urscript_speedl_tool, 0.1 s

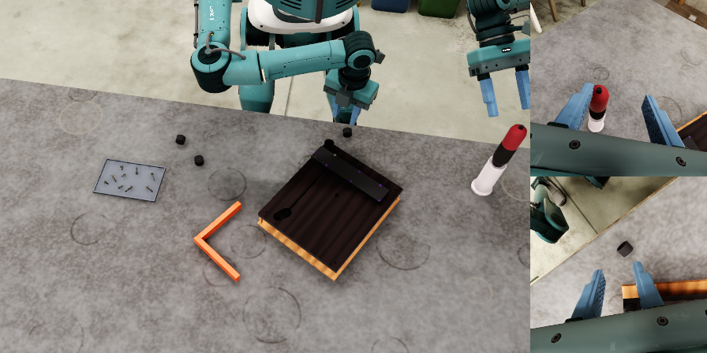R 193 989 808, -1 100 0, 86 1 -52, 35. L 478 804 678, 22 58 -79, -96 0 -27, 62. Base. Camera 1830, 0 84 54, 100 0 0

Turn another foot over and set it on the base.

speedl(in_tool([0.000, 0.000, 0.000, 0.00, 0.00, 0.00]), a=5) # right
rq_move(173) # right
speedl(in_tool([0.000, 0.000, 0.000, 0.00, 0.00, 0.00]), a=5) # left
rq_move(112) # left
set_base([-0.011, -0.085, -0.43])
